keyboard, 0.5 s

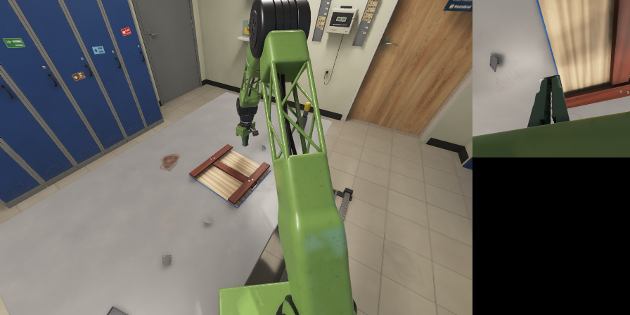R 51 671 848, 0 100 -1, -64 0 -77, 5. Base. Head -5 42. Camera 748, 0 67 74, 100 0 0

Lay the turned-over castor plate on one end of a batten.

> a96 f27 s2 q1 x5
